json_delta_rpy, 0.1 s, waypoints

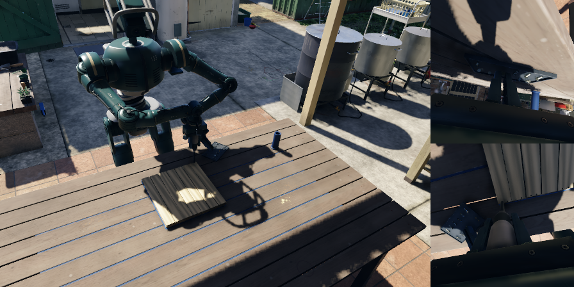R 385 137 140, 1 0 -100, -7 -100 0, 34. L 324 277 24, 67 37 -64, -49 87 0, 6. Base. Camera 1442 -494 1104, -64 46 -61, 54 84 6

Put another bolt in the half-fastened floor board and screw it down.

{"right": {"position": {"x": 0.0, "y": 0.0, "z": -5.9}, "rotation": {"roll": 0.2, "pitch": 0.2, "yaw": 0.5}, "grip": 0.22}, "left": {"position": {"x": -0.5, "y": -0.1, "z": 26.5}, "rotation": {"roll": -3.9, "pitch": -1.4, "yaw": 2.5}, "grip": 0.00}, "base": {"forward": -0.3, "left": 0.4, "turn_left": 0.0}}
